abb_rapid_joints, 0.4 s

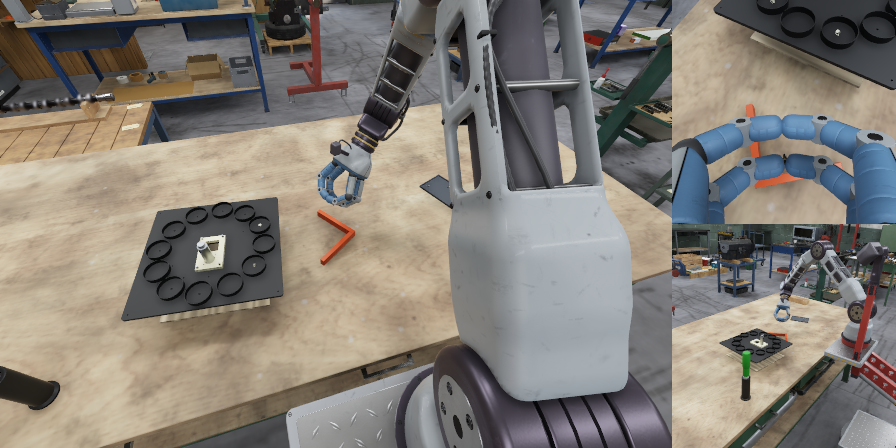R joints 10 44 100 35 67 -58, 784 43 128, -27 59 -76, 91 42 0, 0, tips 19 -8 130, 18 5 130, -18 8 131, -18 -8 131. Torso joints 405. Base. Head -16 48. Camera 290 168 614, 64 -18 -74, -27 -96 0
MoveAbsJ [10.4,44.2,99.8,35.2,66.6,-58.4], vmax, fine, tool0;
g_MoveTo 0.0;
Set_thumb [18.5,-7.6,129.8];
Set_index [18.4,5.5,129.9];
Set_middle [-18.4,8.4,131.1];
Set_ring [-18.4,-7.7,130.9];
Set_torso [405.0];
Set_base [0.0,0.0,0.0];
Set_head [-15.9,48.0];

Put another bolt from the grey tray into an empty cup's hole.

MoveAbsJ [-5.8,40.3,100.0,25.0,53.2,-45.1], vmax, fine, tool0;
Set_thumb [18.5,-6.2,129.6];
Set_index [18.4,2.9,128.6];
Set_middle [-18.4,4.2,128.2];
Set_ring [-18.4,-3.9,128.4];
